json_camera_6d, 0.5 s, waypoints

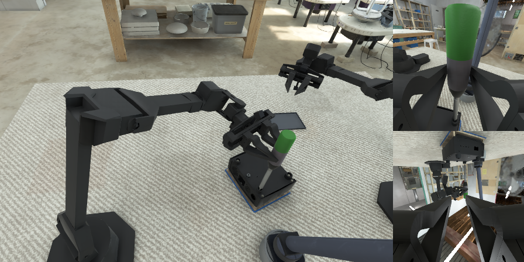R 336 -141 762, -53 66 -53, 85 41 -34, 22. L 184 54 496, 60 68 -42, -79 42 -45, 32. Camera 625, 5 -68 -73
{"right": {"position": [0.336, -0.141, 0.762], "rotation": [0.004, 0.627, 0.779, 0.847, 0.412, -0.336], "gripper": 0.022}, "left": {"position": [0.184, 0.054, 0.496], "rotation": [0.131, -0.598, -0.791, -0.790, 0.419, -0.448], "gripper": 0.032}}

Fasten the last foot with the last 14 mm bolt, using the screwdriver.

{"right": {"position": [0.336, -0.141, 0.762], "rotation": [0.013, 0.623, 0.782, 0.842, 0.415, -0.344], "gripper": 0.022}, "left": {"position": [0.183, 0.055, 0.496], "rotation": [0.131, -0.600, -0.789, -0.790, 0.418, -0.448], "gripper": 0.027}}
